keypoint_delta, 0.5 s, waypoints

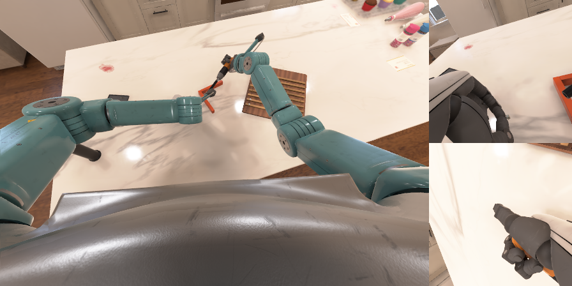R 22 433 592, -73 -4 69, 16 96 22, 0, tips 66 94 79, 22 38 66, 5 34 56. L -106 499 348, 18 95 27, 81 1 -59, 0, tips 18 -39 106, 19 -51 108, 7 -45 63. Base. Head -4 68. Camera 550, 0 93 38, 100 0 0

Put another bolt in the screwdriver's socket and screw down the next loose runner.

R500499500501501500501501499t497502500i500503495m500505499 L525499486502499502502499502t501495498i501505496m500500500 B500500500
